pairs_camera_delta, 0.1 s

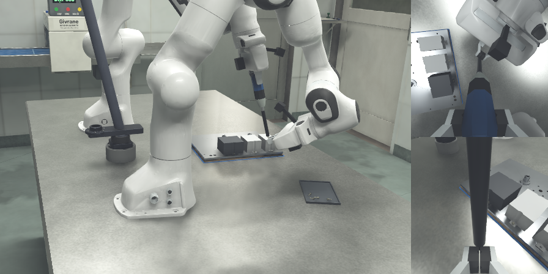R 216 8 1526, -83 29 48, 40 -29 87, 1. L 161 -180 1488, 24 95 22, 18 18 -97, 30. Camera 591, 3 -95 -32

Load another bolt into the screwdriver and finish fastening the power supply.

R: position x=+0 y=-1 z=+0 rotation rx=+0.1 ry=+0.0 rz=+0.1 grip=-1 | L: position x=+0 y=+1 z=+0 rotation rx=+0.2 ry=+0.0 rz=-0.1 grip=-30
